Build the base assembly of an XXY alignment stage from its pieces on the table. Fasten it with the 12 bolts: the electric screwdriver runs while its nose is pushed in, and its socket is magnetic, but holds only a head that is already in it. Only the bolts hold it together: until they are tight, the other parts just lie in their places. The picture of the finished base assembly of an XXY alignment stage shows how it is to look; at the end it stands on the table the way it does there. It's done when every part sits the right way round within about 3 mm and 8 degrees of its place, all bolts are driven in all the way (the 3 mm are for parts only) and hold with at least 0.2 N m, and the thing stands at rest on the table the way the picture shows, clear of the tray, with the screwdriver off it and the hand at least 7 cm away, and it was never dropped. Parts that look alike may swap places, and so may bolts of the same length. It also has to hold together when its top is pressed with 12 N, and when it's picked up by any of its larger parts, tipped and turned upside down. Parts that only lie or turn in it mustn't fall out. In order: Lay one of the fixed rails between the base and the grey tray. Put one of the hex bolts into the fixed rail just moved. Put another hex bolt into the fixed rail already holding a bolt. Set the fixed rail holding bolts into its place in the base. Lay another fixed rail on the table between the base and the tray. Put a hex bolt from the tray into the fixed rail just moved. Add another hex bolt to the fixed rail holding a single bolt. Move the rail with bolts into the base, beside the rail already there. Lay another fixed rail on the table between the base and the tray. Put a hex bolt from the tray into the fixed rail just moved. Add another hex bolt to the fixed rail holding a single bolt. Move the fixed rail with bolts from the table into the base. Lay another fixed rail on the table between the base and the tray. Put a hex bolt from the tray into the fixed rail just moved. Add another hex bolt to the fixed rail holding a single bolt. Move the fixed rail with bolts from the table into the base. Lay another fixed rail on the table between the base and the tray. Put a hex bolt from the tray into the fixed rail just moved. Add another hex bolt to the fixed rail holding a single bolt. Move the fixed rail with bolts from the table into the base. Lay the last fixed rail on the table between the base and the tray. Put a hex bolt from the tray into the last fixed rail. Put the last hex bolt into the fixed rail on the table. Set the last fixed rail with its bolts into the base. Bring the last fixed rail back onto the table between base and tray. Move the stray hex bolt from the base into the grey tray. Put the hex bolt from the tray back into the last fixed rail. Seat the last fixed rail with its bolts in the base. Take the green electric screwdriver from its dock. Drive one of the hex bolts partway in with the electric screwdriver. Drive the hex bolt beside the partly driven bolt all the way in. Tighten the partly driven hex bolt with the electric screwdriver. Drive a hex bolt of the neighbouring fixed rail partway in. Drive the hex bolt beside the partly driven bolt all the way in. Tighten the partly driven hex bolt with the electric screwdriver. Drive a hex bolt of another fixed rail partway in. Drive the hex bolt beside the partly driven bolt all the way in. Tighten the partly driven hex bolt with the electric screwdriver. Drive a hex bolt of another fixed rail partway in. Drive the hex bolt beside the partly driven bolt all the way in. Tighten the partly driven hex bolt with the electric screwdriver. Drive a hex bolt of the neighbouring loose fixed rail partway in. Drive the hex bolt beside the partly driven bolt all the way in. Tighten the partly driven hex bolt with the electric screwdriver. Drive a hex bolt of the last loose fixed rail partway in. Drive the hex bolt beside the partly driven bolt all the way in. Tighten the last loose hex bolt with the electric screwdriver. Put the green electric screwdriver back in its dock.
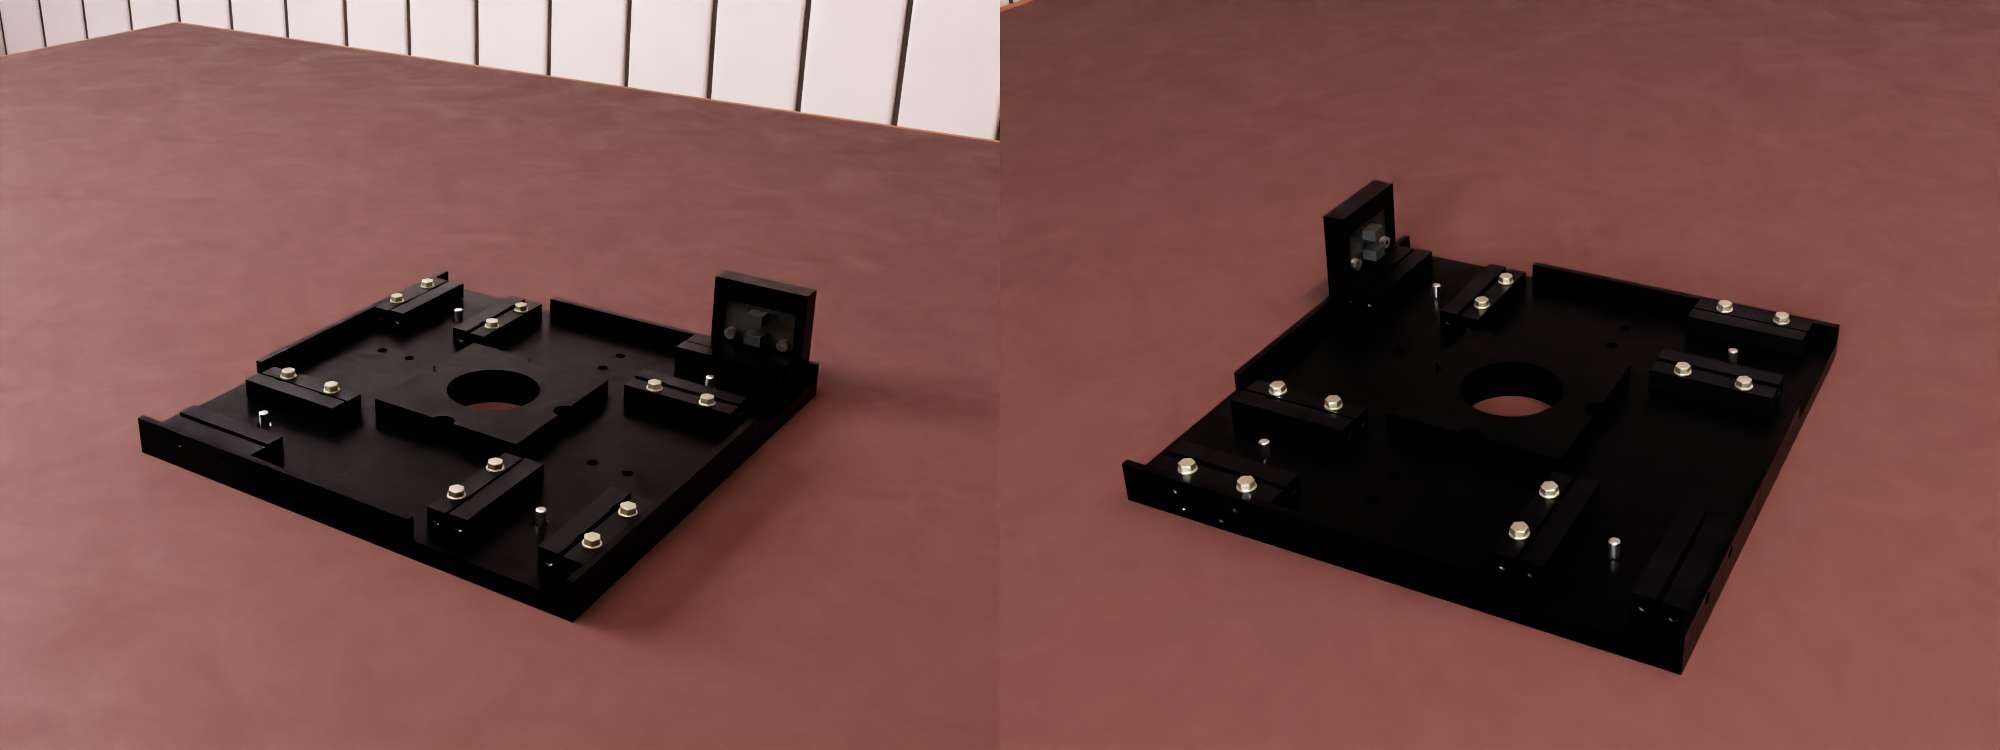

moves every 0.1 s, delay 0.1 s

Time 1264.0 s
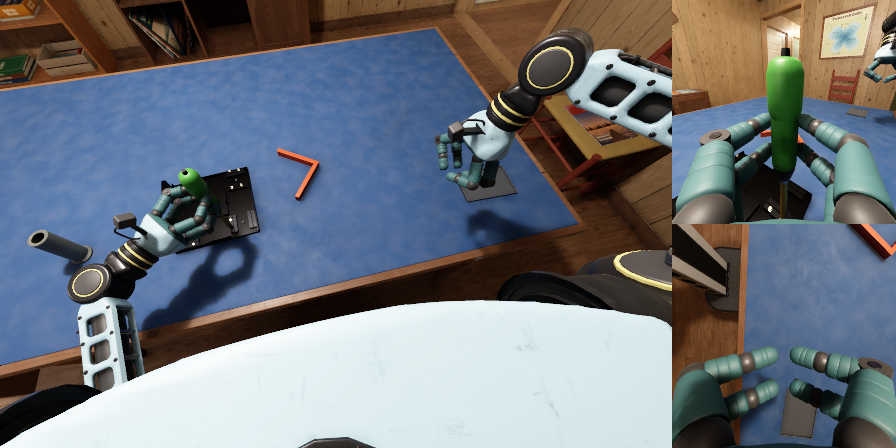C564 R555607328473596491468499595009t519487609i519513609m481513609r481487609e620551275 L432612317561498579579501439022t519520630i519482630m481481630r481519631e432614205

L499505500i499539475m499540474r499458472
Li499539475m499541474r499458472
L500504499i499539475m499540474r499458472
L500505499i499539475m499540474r499458472
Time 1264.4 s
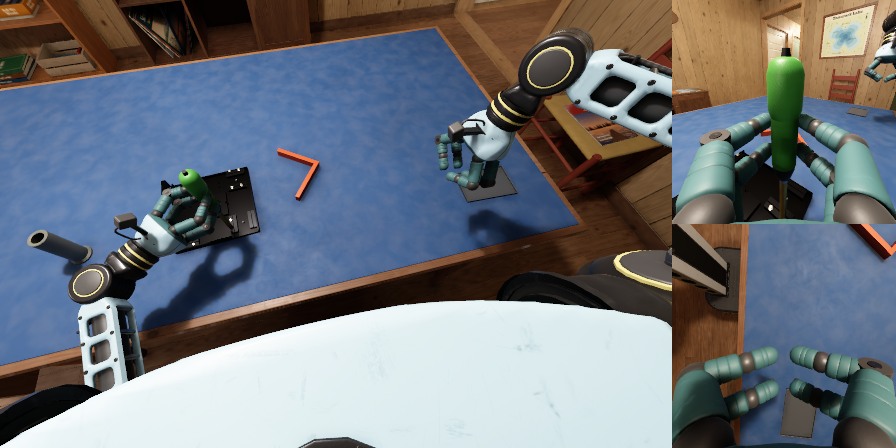C564 R555607328473596491468499595009t519487609i519513609m481513609r481487609e620551275 L433612317561499579579500439022t519520630i519482630m481481630r481519631e432614205

Li499539475m499540474r499458472
Li499539475m499540474r499458472
Li499539475m499540474r499458472
L499505499i499539475m499540474r499458472
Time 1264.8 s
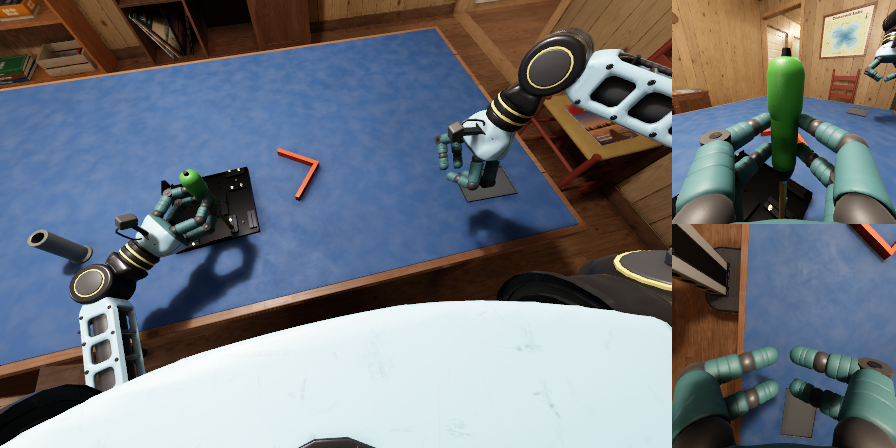C564 R555607328473596491468499595009t519487609i519513609m481513609r481487609e620551275 L433613317561498579579501439022t519520630i519482630m481481630r481519631e432614205

Li499539475m499540474r499458472
L499505499i499539475m499540474r499458472
Li499539475m499540474r499458472
L499506500i499539475m499540474r499458472
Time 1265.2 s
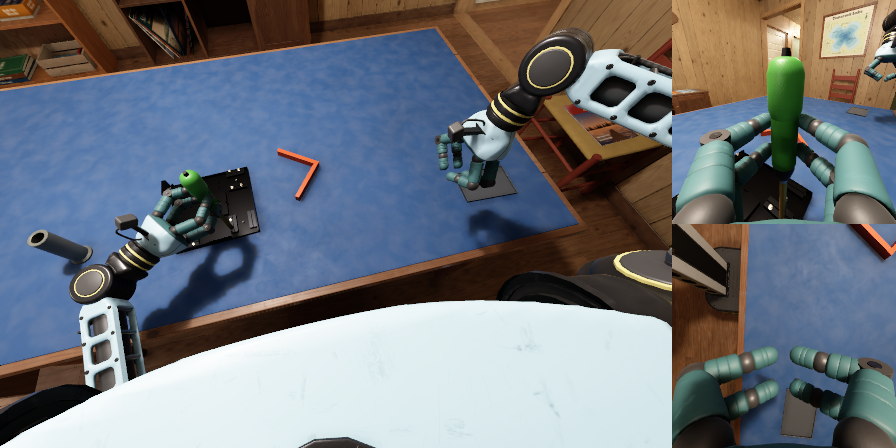C564 R555607328473596491468499595009t519487609i519513609m481513609r481487609e620551275 L432613317561498579579501439022t519520630i519482630m481481630r481519631e432614205

Li499539475m499540474r499458472
Li499539475m499540474r499458472
Li499539475m499540475r499458472
Li499539475m499540475r499458472
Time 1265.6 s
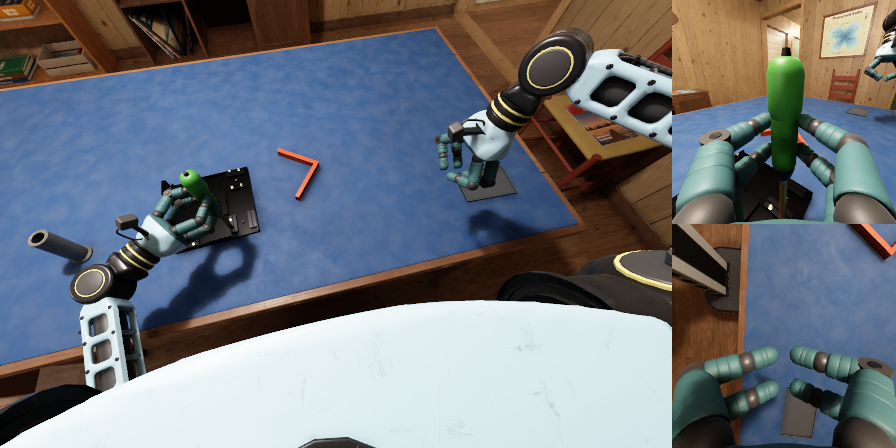C564 R555607328473596491468499595009t519487609i519513609m481513609r481487609e620551275 L432613317561498579579501439022t519520630i519482630m481481630r481519631e432614205

Li499539475m499540475r499458472
Li499539475m499540475r499458472
Li499539475m499540475r499458472
L499506499i499539475m499540475r499458472
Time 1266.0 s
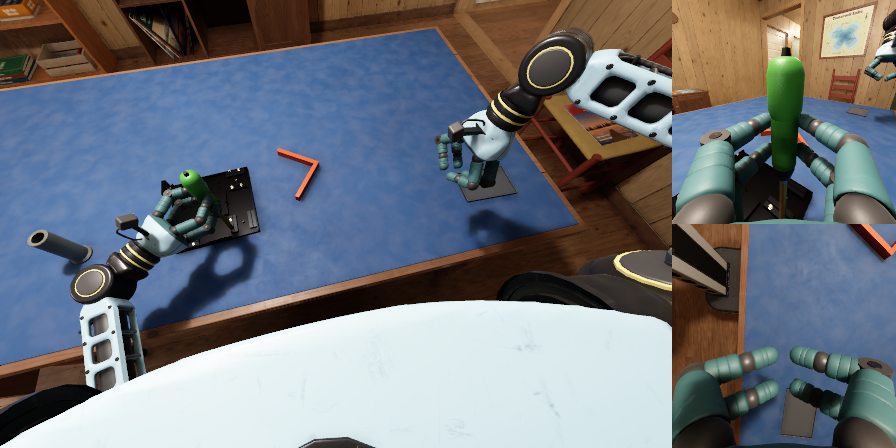C564 R555607328473596491468499595009t519487609i519513609m481513609r481487609e620551275 L432613317561498579579501439022t519520630i519482630m481481630r481519631e432614205

Li499539475m499540475r499458472
Li499538476m499540475r499458472
Li499539476m499540475r499458472
Li499539476m499540475r499458472
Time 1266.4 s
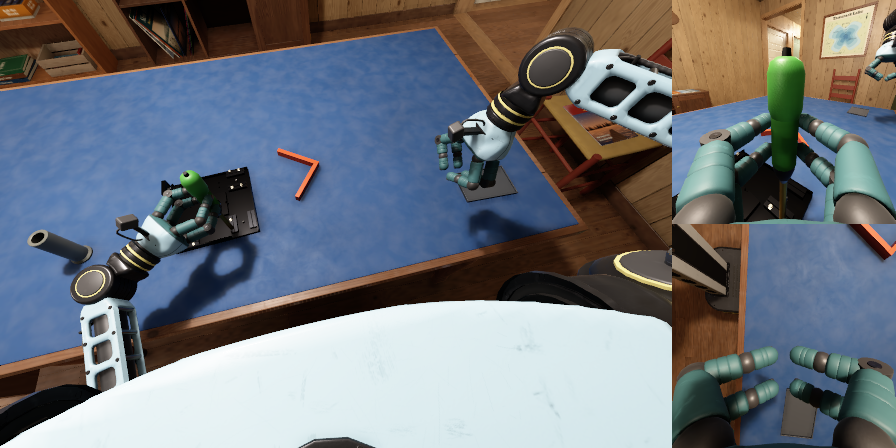C564 R555607328473596491468499595009t519487609i519513609m481513609r481487609e620551275 L432613317561498579579501439022t519520630i519482630m481481630r481520631e432614205

L499505500i499539476m499540475r499458472
Li499539475m499540475r499458472
Li499539475m499540475r499458472
L499506500i499539475m499540475r499458472
Li499539475m499540475r499458472
Li499539475m499540475r499458472
Li499539475m499540475r499458472
Li499539475m499540475r499458472
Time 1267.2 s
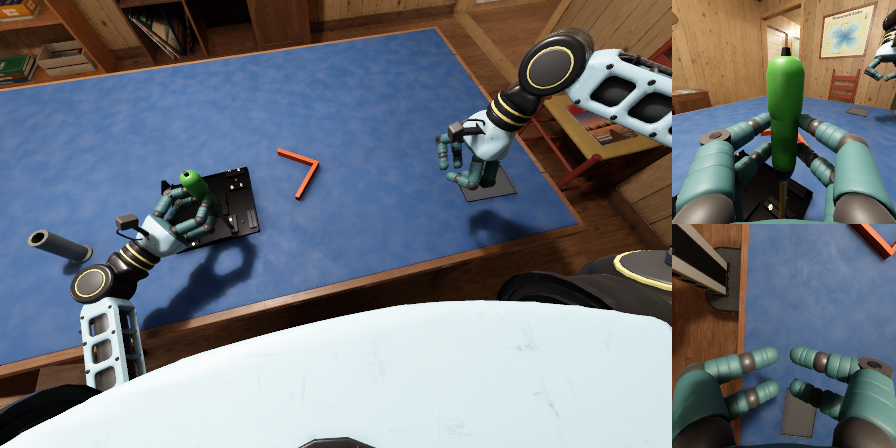C564 R555607328473596491468499595009t519487609i519513609m481513609r481487609e620551275 L432613317561498579579501439022t519520630i519482630m481481630r481519631e432615205

Li499539475m499540475r499458472
Lm500541474r500459474
hold
Le496499498
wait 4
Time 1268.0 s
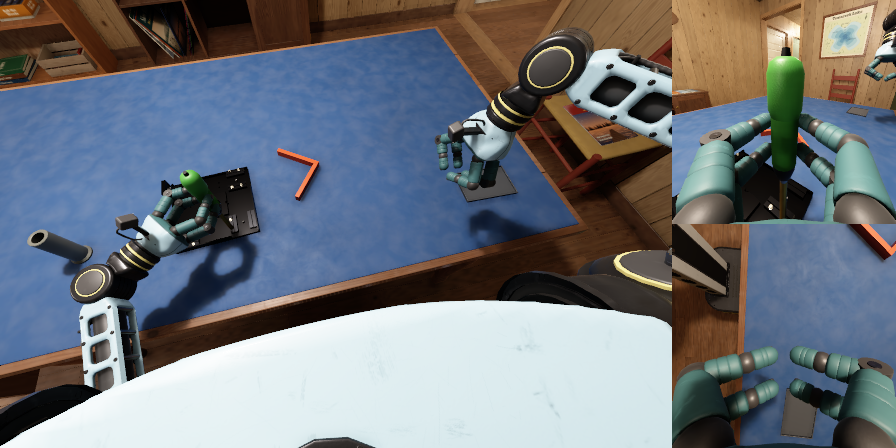C564 R555606328473596491468499595009t519487609i519513609m481513609r481487609e620551275 L432613317561498579579501439022t519520630i519482630m481481630r481520631e431614205

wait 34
L500505499
L500504499
L500501500
L500498500
L499493500
L499489500
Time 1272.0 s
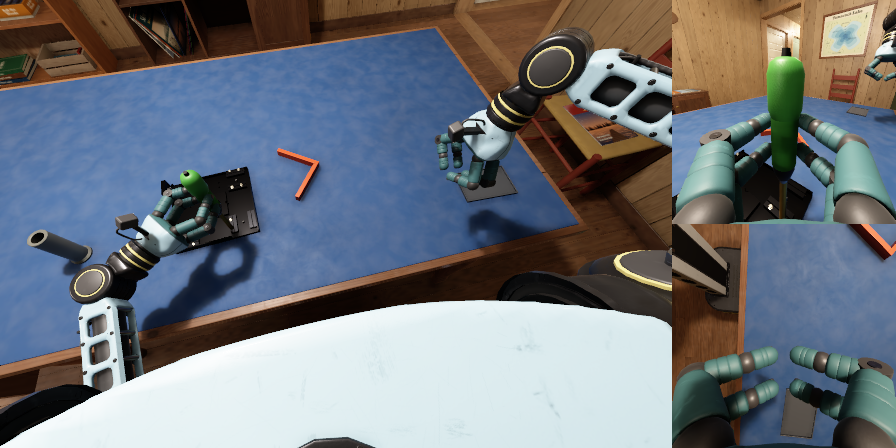C564 R555606328473596491468500595009t519487609i519513609m481513609r481487609e620551275 L433612317561499579579501439022t519520630i519482630m481481630r481519631e431614204

L499487505
L498485512r500458473
L497488522
L494493533
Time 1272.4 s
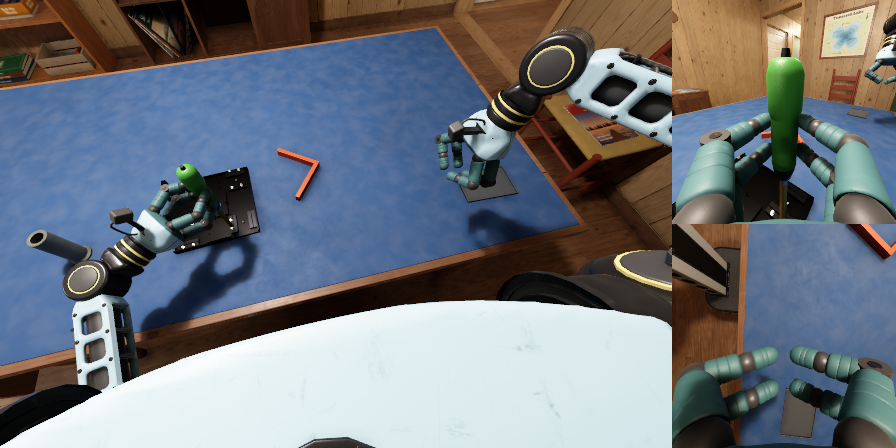C564 R555606328473596491468500595009t519487609i519513609m481513609r481487609e620551274 L433609318561499579579500439022t519520630i519482630m481481630r481520631e430614205

L492496543
L490499550
L490499551
L490499549
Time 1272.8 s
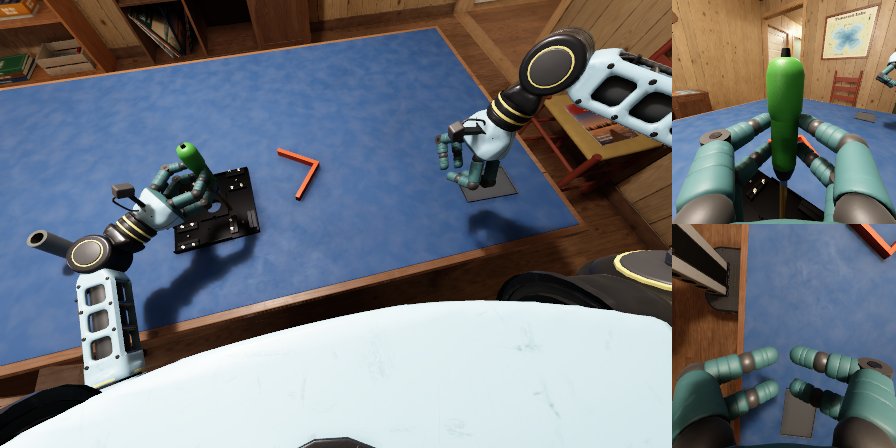C564 R555606328473596491468500595009t519487609i519513609m481513609r481487609e620551274 L430608332562498579579500438022t519520630i519482630m481481630r481519631e424615220

L492498540
L494498530
L496498518
L498499509
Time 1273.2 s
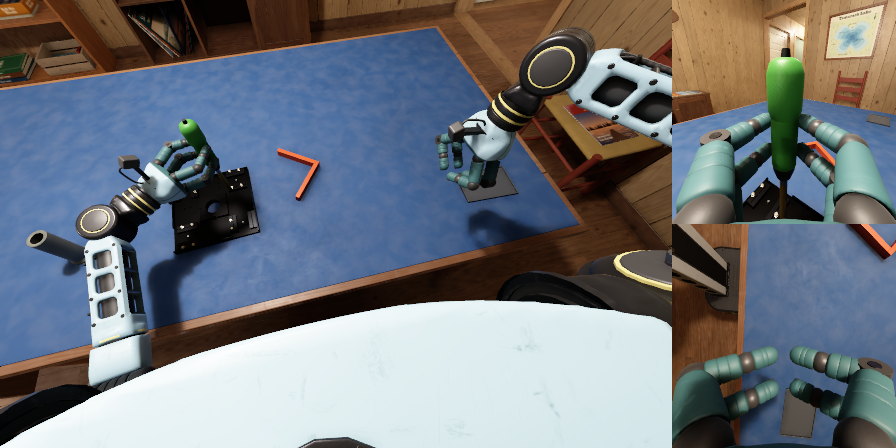C564 R555606328473596491468500595009t519487609i519513609m481513609r481487609e621551274 L428608344562498579579500438022t519520630i519481630m481481630r481519631e422614231

hold
hold
hold
hold
hold
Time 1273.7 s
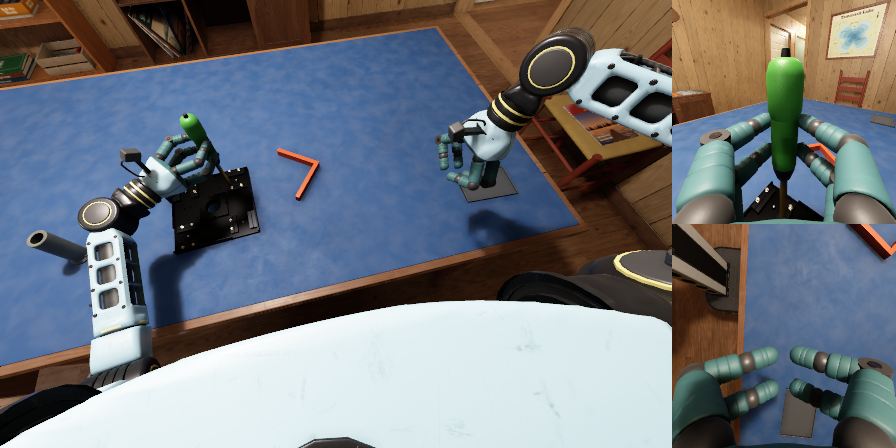C564 R555606328473596491468500595009t519487609i519513609m481513609r481487609e621551274 L428608346561499579579500439022t519520630i519481630m481481630r481519631e422614232

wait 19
Lm500541473
hold
L500501499
L499504499501501499500
L499506499
L499507499
L500508499
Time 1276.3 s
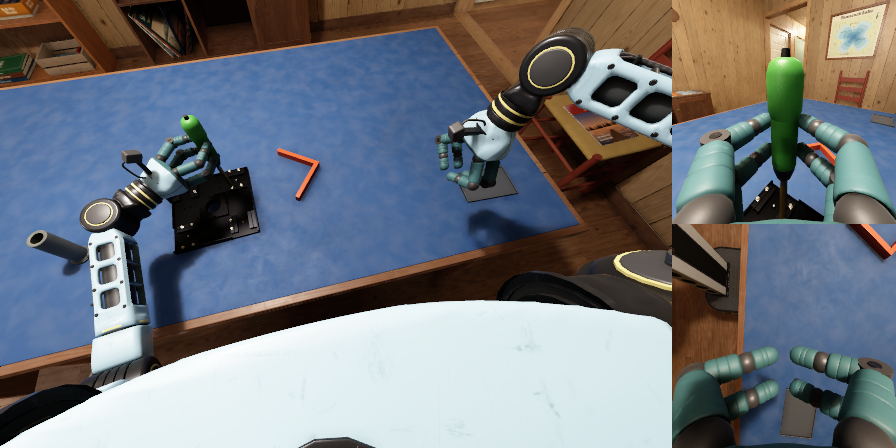C564 R555606328473596491468500595009t519487609i519513609m481513609r481487609e621551274 L427609346562498579579500438022t519520630i519482630m481481630r481520631e422614232

L500508499
L500510499
hold
hold
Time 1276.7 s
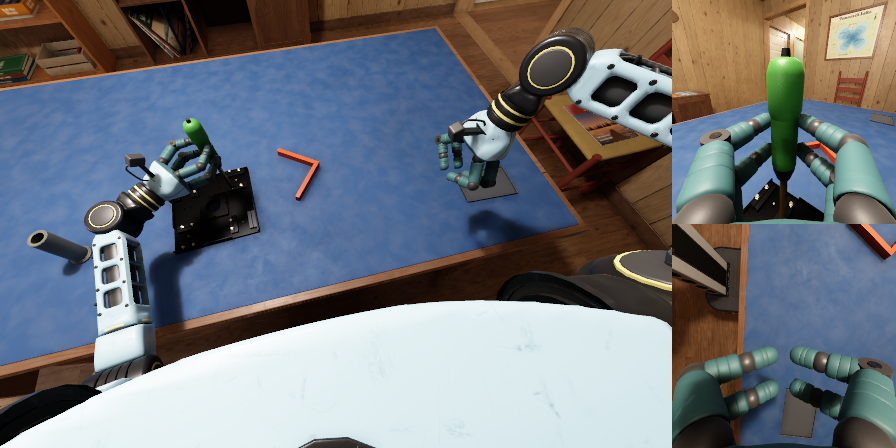C564 R555606328473596491468499595009t519487609i519513609m481513609r481487609e620551274 L427611346562497579579500438022t519520630i519481630m481481630r481519631e423614233

hold
L500504499
L500505499
hold
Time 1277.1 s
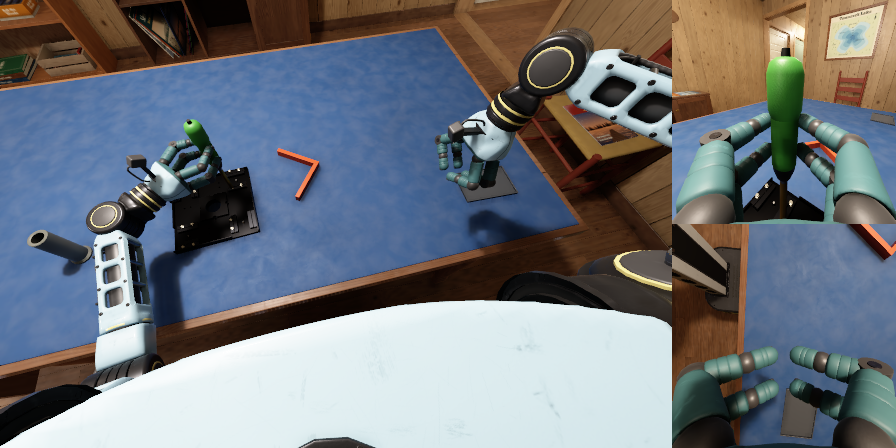C564 R555607328473596491468499595009t519487609i519513609m481513609r481487609e620551275 L427612347562497579579500438022t519520630i519481630m481481630r481519631e422614233

L500506499
hold
hold
hold
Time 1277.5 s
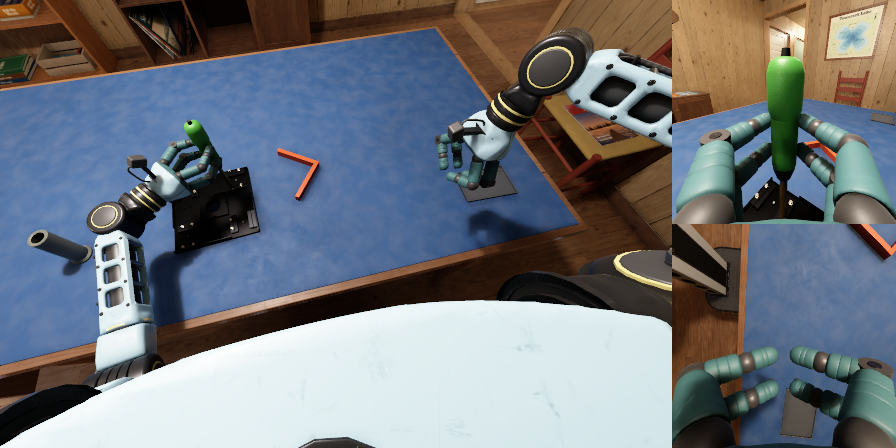C564 R555607328473596491468499595009t519487609i519513609m481513609r481487609e620551275 L427612347562497579579500438022t519520630i519482630m481481630r481519631e422615233

hold
hold
L500506499
hold
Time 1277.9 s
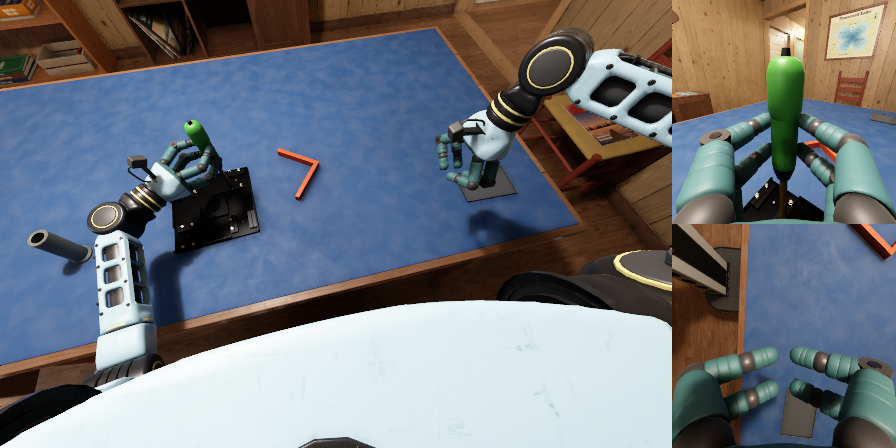C564 R555607328473596491468499595009t519487609i519513609m481513609r481487609e620551275 L427612347562497579579500438022t519520630i519481630m481481630r481519631e422615233

hold
hold
L499506500
hold
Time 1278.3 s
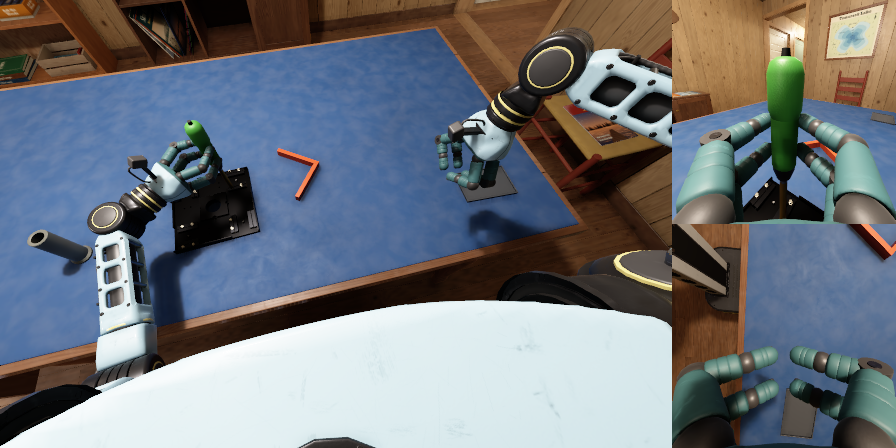C564 R555607328473596491468499595009t519487609i519513609m481513609r481487609e620551275 L427612347562497579579501438022t519520630i519482630m481481630r481519631e423615233

hold
hold
hold
hold
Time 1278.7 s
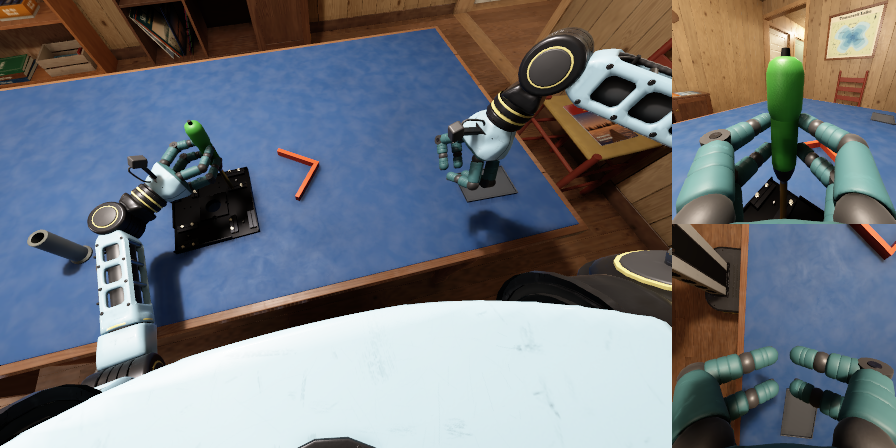C564 R555606328473596491468499595009t519487609i519513609m481513609r481487609e620551275 L427612347562497579579500438022t519520630i519481630m481481630r481520631e422614234

hold
Le507501502
L500505499
L500504499
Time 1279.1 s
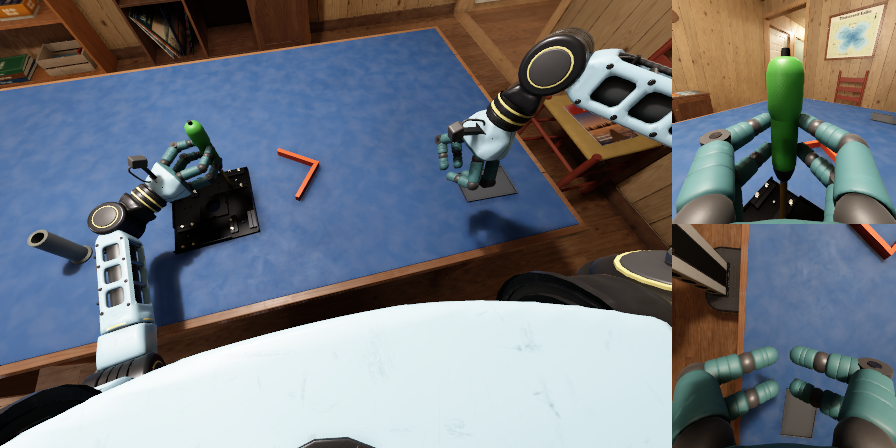C564 R555606328473596491468499595009t519487609i519513609m481513609r481487609e620551275 L427612347562497579579500438022t519520630i519481630m481481630r481520631e424615234

L500502499
L500498499
L500494499
L501490499
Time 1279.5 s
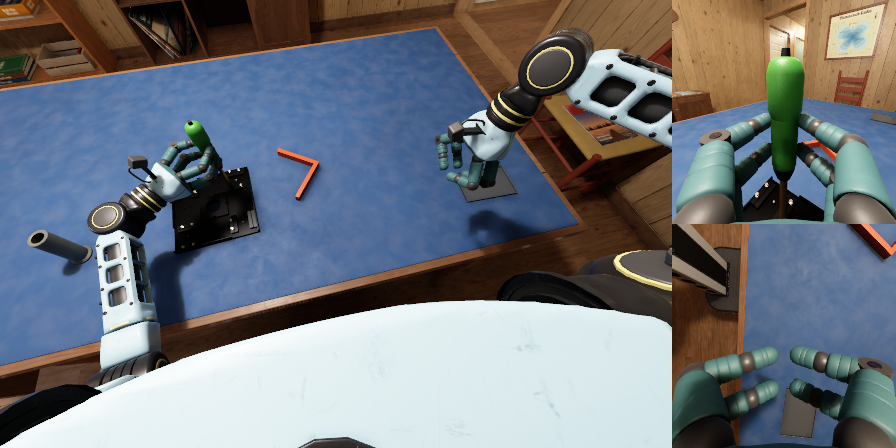C564 R555607328473596491468500595009t519487609i519513609m481513609r481487609e620551275 L427612347562498579579500438022t519520630i519481630m481481630r481520631e424615234

L502488499
L506486500
L510487500
L513492501
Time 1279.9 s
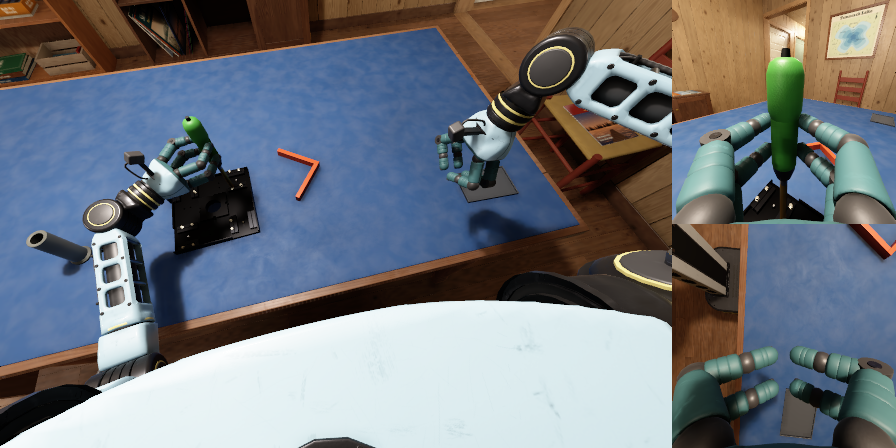C564 R555606328473596491468500595009t519487609i519513609m481513609r481487609e621551274 L428609346562498579579500438022t519520630i519481630m481481630r481520631e424615233

L514495502r499458473
L512498503r499458473
L509499502r499458473
Li499540474r499458473
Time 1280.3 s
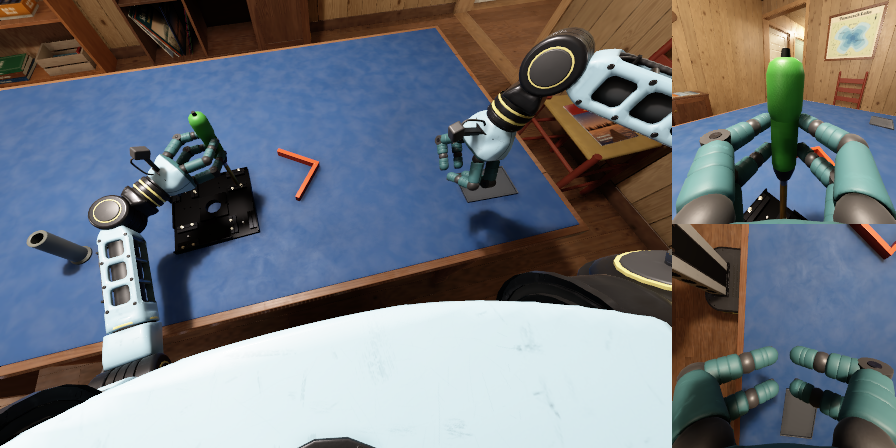C564 R555607328473596491468500595009t519487609i519513609m481513609r481487609e620551274 L432608348562498579579500438022t519520630i519481630m481481630r481520631e426615233

Li499540474r499458473
L501499499r499458473
Lr499458473
Li499539474r499458473
Li499539474r499458473
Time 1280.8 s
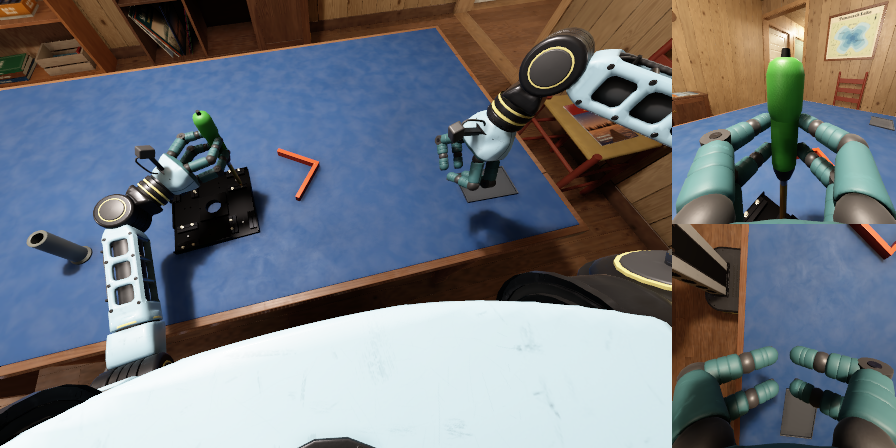C564 R555607328473596491468500595009t519487609i519513609m481513609r481487609e621551274 L433608348562498579579500438022t519520630i519482630m481481630r481520631e426615233

Li499540474m499541473r499458473
Li499540474m499541473r499458473
Li499540474m499541473r499458473
Li499539474m499541473r499458473
Li499539474m499541473r499458473
Li499540474m499541473r499458473
Li499540474m499541473r499458473
Li499540474m499541473r499458473
Li499539474m499541473r499458473
Li499539474m499541473r499458473
Li499540474m499541473r499458473
Li499540474m499541473r499458473
Li499540474m499541473r499458473
Li499539474m499541473r499458473
Li499539474m499541473r499458473
Li499540474m499541473r499458473
Li499540474m499541473r499458473
Li499540474m499541473r499458473
Li499539474m499541473r499458473
Li499539474m499541473r499458473
Li499540474m499541473r499458473
Li499540474m499541473r499458473
Li499540474m499541473r499458473
L500501499500500501500i499539474m499541473r499458473
L500504499i499539474m499541473r499458473
L499507499i499540474m499541473r499458473
L499508499i499540474m499541473r499458473
L499509499i499539474m499541473r499458473
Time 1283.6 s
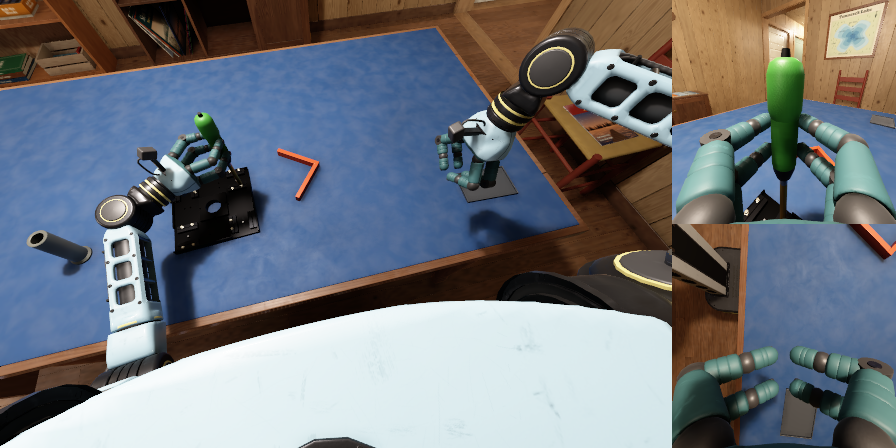C564 R555607328473596491468500595009t519487609i519513609m481513609r481487609e620551274 L433610348562498579579501438022t519520630i519482630m481481630r481520631e426615233

L500508499i499539474m499541473r499458473
L500510499i499539474m499541473r499458473
Li499539474m499541473r499458473
Li499539474m499541473r499458473
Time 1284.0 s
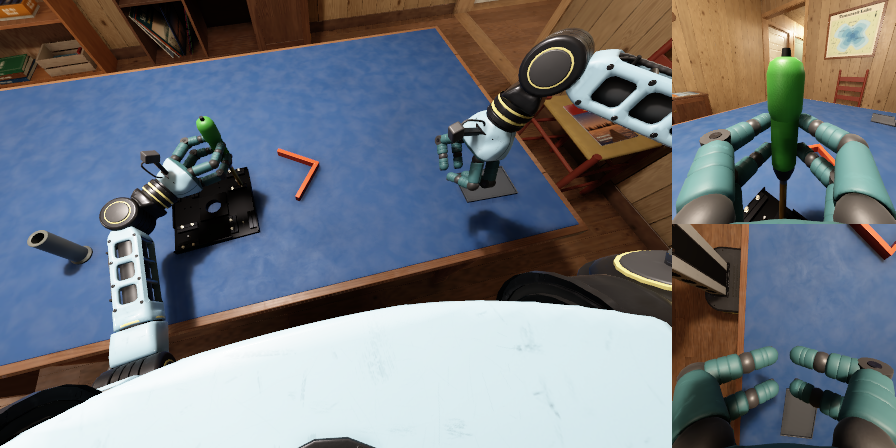C564 R555607328473596491468499595009t519487609i519513609m481513609r481487609e620551274 L433611348562498579579501438022t519520630i519481630m481481630r481520631e426615234

Li499540475m499541474r499458473
Li499540475m499541474r499458473
L500505499i499540474m499541473r499458473
Li499540474m499541473r499458473
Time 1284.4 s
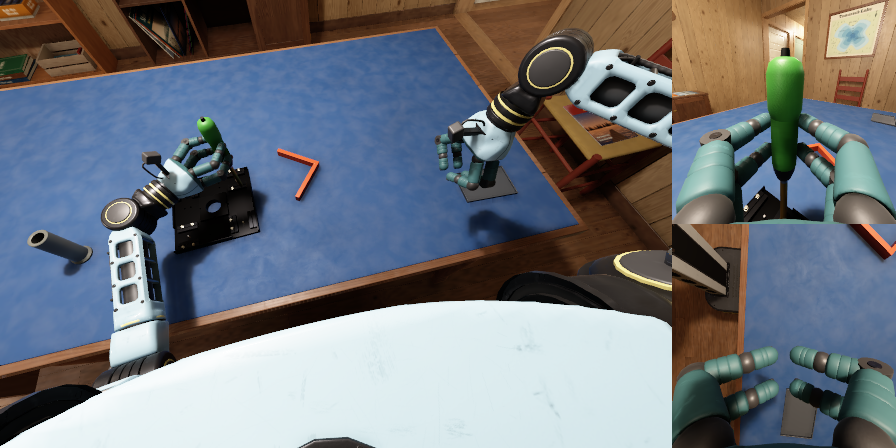C564 R555607328473596491468499595009t519487609i519513609m481513609r481487609e620551275 L433612349562498579579501438022t519520630i519481630m481481630r481520631e426615234

L500506499i499540474m499541473r499458473
Li499540474m499541473r499458473
Li499540474m499541473r499458473
Li499540474m499541473r499458473
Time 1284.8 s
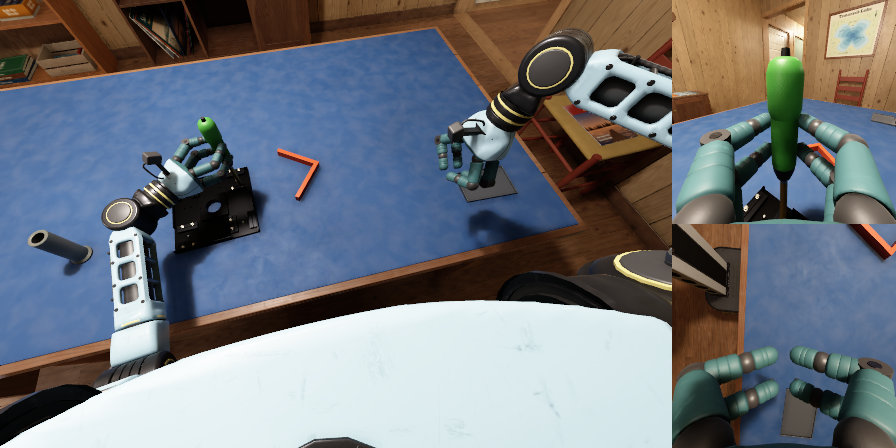C564 R555607328473596491468499595009t519487609i519513609m481513609r481487609e620551275 L433612349562498579579501438022t519520630i519481630m481481630r481520631e426615235

Li499540474m499541473r499458473
L499506499i499540474m499541473r499458473
Li499540474m499541473r499458473
L499506499i499540474m499541473r499458473
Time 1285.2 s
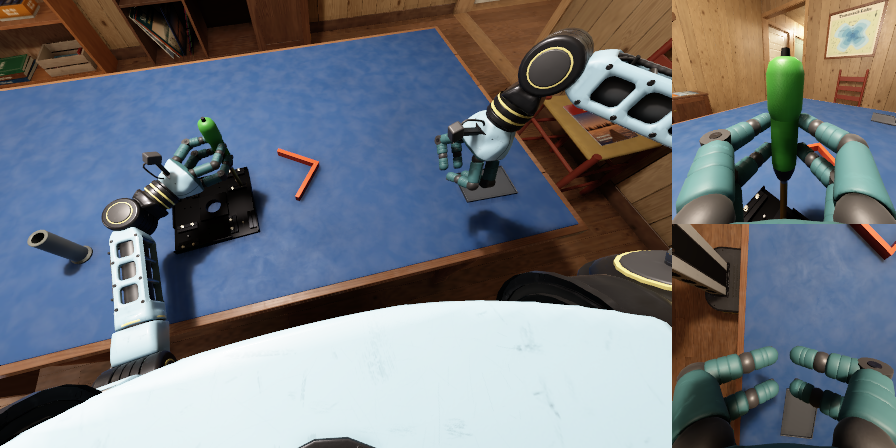C564 R555607328473596491468499595009t519487609i519513609m481513609r481487609e620551275 L433612349562498579579501438022t519520630i519481630m481481630r481520631e426615235

Li499540474m499541474r499458473
Li499540474m499541474r499458473
L500507499i499540474m499541473r499458473
Li499540474m499541473r499458473
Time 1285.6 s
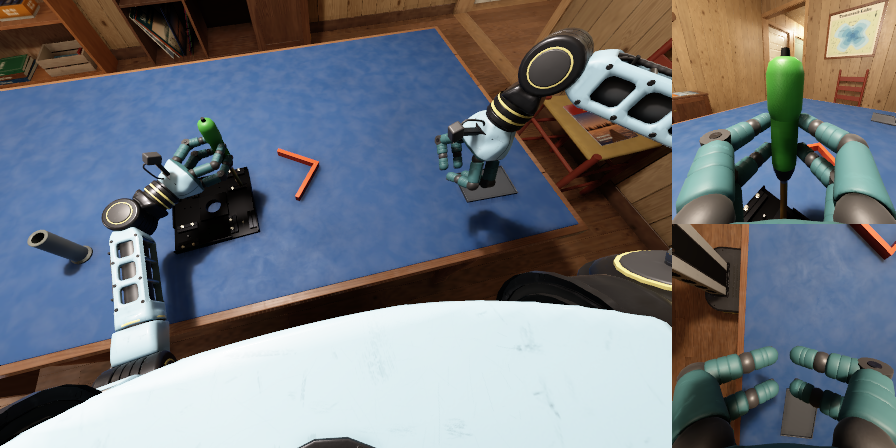C564 R555607328473596491468499595009t519487609i519513609m481513609r481487609e620551275 L433612349562498579579501438022t519520630i519481630m481481630r481520631e426615235

Li499540474m499541474r499458473
Li499540474m499541473r499458473
Li499540474m499541473r499458473
Li499540474m499541473r499458473
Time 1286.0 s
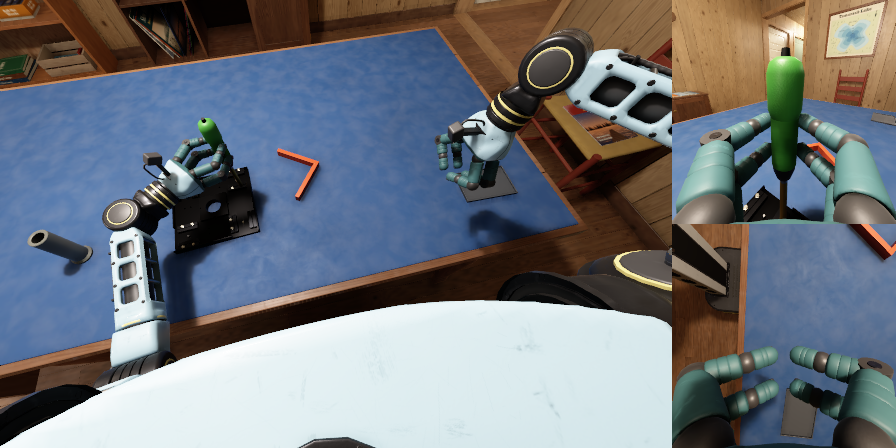C564 R555607328473596491468499595009t519487609i519513609m481513609r481487609e620551275 L433612349562498579579501438022t519520630i519481630m481481630r481520631e426615235

Li499540474m499541473r499458473
Li499540474m499541473r499458473
L499507500i499540474m499541473r499458473
Li499540474m499541473r499458473
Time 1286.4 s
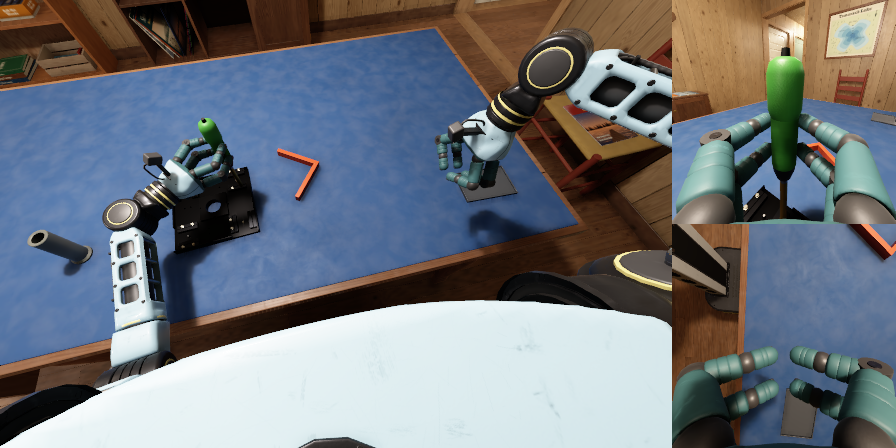C564 R555607328473596491468499595009t519487609i519513609m481513609r481487609e620551275 L433612349562498579579501438022t519520630i519481630m481481630r481520631e426615235

Li499540474m499541474r499458473
L499506499i499540474m499541474r499458473
Li499540474m499541474r499458473
Li499540474m499541474r499458473
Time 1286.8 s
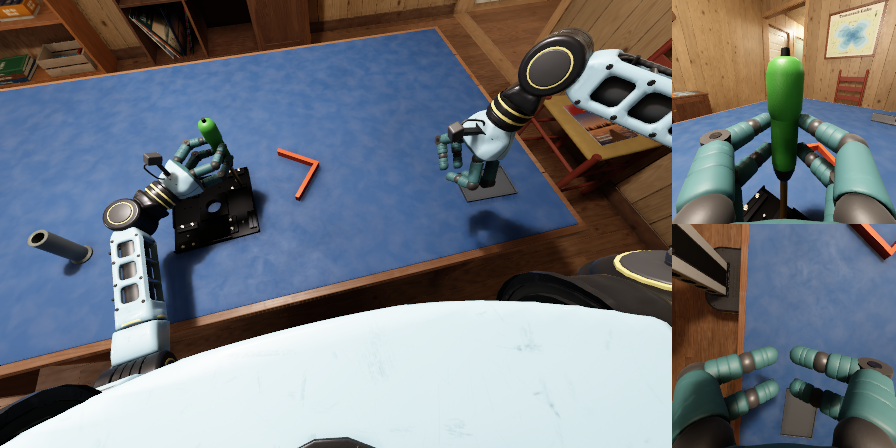C564 R555607328473596491468499595009t519487609i519513609m481513609r481487609e620551275 L433612349562498579579501438022t519520630i519481630m481481630r481520631e426615235

L500507499i499540474m499541474r499458473
Li499540474m499541474r499458473
Li499540474m499541474r499458473
Li499540474m499541474r499458473
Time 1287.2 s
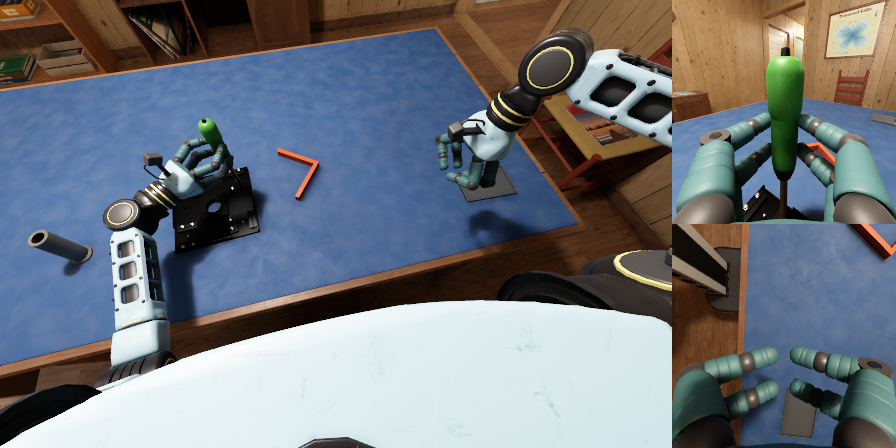C564 R555607328473596491468499595009t519487609i519513609m481513609r481487609e620551275 L433613349562498579579501438022t519520630i519481630m481481630r481520631e427615235

Li499540474m499541473r499458473
Li499540474m499541473r499458473
Li499540474m499541474r499458473
Li499540474m499541474r499458473
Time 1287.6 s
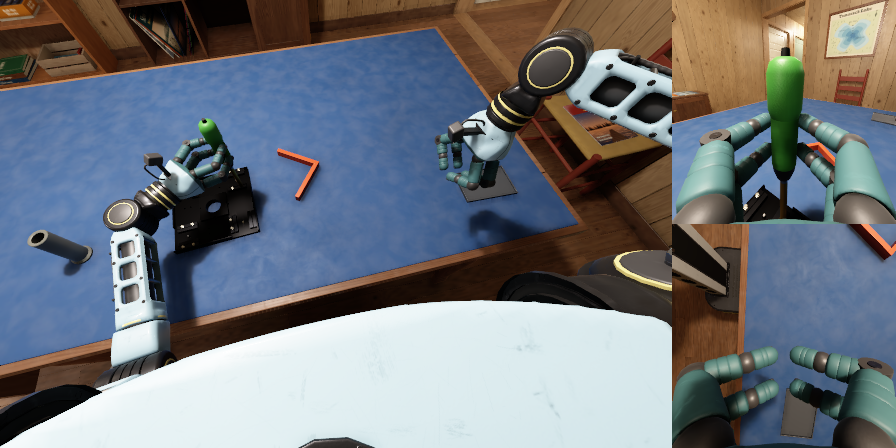C564 R555607328473596491468499595009t519487609i519513609m481513609r481487609e620551275 L433613349562498579579501438022t519520630i519481630m481481630r481520631e427615235

L499507499i499540474m499541474r499458473
Li499540474m499541474r499458473
Li499540474m499541474r499458473
Li499540474m499541474r499458473
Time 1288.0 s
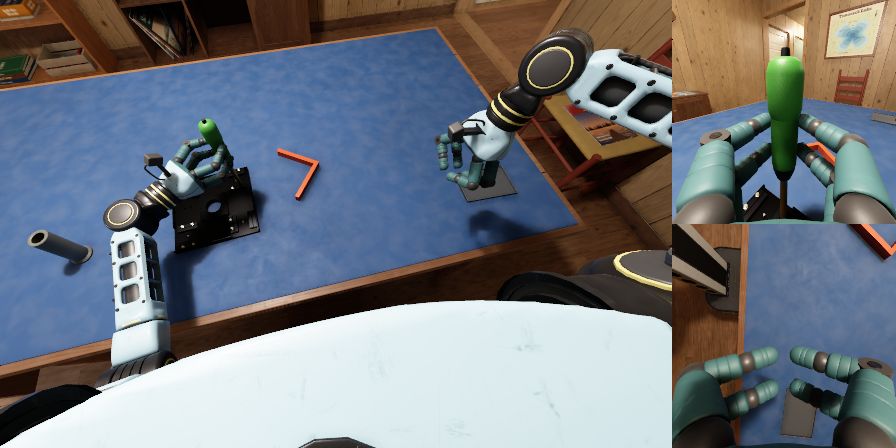C564 R555607328473596491468499595009t519487609i519513609m481513609r481487609e620551275 L433613349562498579579501438022t519520630i519481630m481481630r481520631e427615235

Li499540474m499541474r499458473
Li499540474m499541474r499458473
Li499540474m499541474r499458473
Li499540474m499541474r499458473
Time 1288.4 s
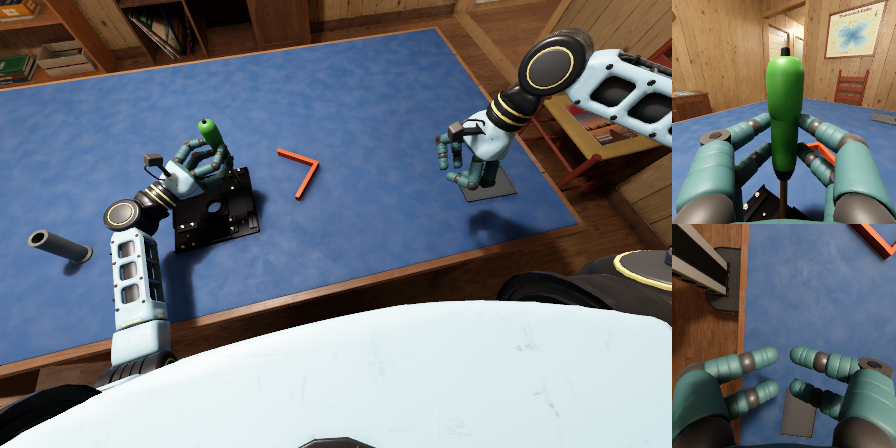C564 R555607328473596491468499595009t519487609i519513609m481513609r481487609e620551275 L433613349562498579579501438022t519520630i519481630m481481630r481520631e427615235

L500507499i499540474m499541474r499458473
Li499540474m499541474r499458473
Li499540474m499541474r499458473
Li499540474m499541474r499458473
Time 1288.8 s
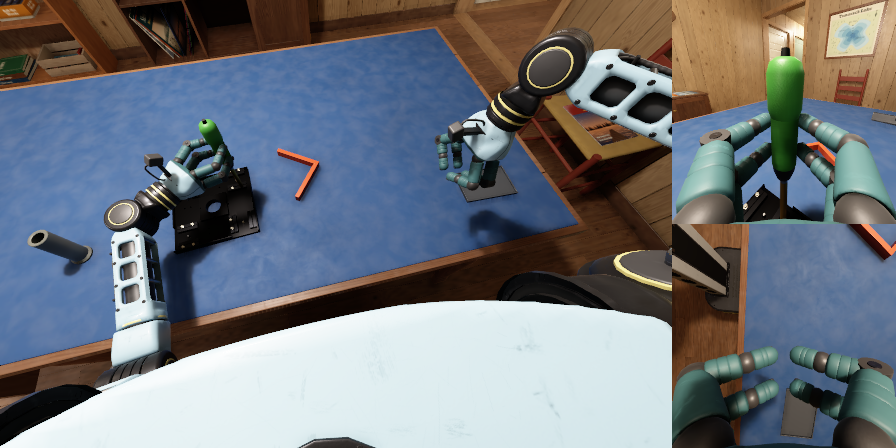C564 R555607328473596491468499595009t519487609i519513609m481513609r481487609e620551275 L433613349562498579579501438022t519520630i519482630m481482630r481520631e427615235

Li499539475m499540474r499458473
Li499538476m499540475r499457472
Li499539475m499540474r499458472
Li499539475m499540474r499458472
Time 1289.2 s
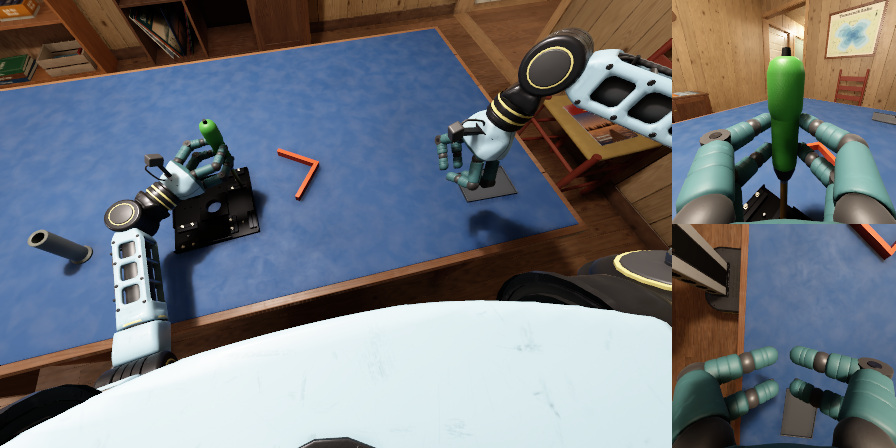C564 R555607328473596491468499595009t519487609i519513609m481513609r481487609e620551275 L433613349562498579579501438022t519520630i519482630m481482630r481520631e427615235

Li499539475m499540474r499458472
Li499539475m499540474r499458472
Li499539475m499540474r499458472
Li499539475m499540474r499458472
